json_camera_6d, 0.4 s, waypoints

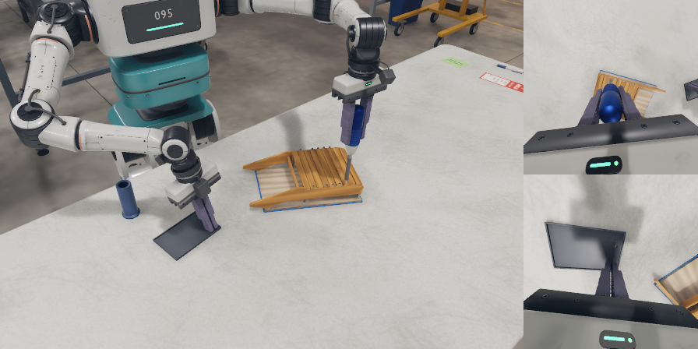R -133 130 1091, 22 77 60, 68 -56 47, 3. L 227 -96 1050, 1 78 62, -85 34 -41, 37. Base. Camera 809, 0 -77 -63
{"right": {"position": [-0.133, 0.130, 1.091], "rotation": [-0.700, -0.304, 0.646, 0.680, -0.560, 0.473], "gripper": 0.003}, "left": {"position": [0.227, -0.096, 1.050], "rotation": [0.534, 0.522, -0.665, -0.846, 0.338, -0.413], "gripper": 0.037}, "base": [0.000, 0.000, 0.000]}

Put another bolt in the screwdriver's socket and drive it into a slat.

{"right": {"position": [-0.133, 0.131, 1.091], "rotation": [-0.717, -0.284, 0.636, 0.682, -0.472, 0.558], "gripper": 0.007}, "left": {"position": [0.227, -0.096, 1.050], "rotation": [0.534, 0.523, -0.664, -0.845, 0.340, -0.412], "gripper": 0.027}, "base": [0.000, 0.000, 0.000]}
